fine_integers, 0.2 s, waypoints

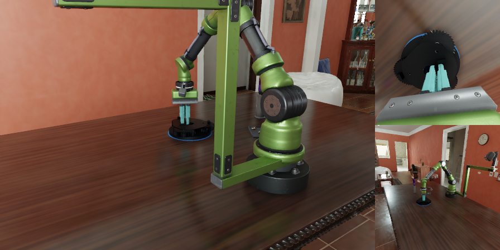R 441 22 810, 0 0 -100, 44 90 0, 8. Camera -494 604 1175, 80 -51 -33, -54 -84 0
44123,2161,81035,7114,30600,29,803

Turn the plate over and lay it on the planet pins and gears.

44123,2163,80834,7041,30620,21,2403
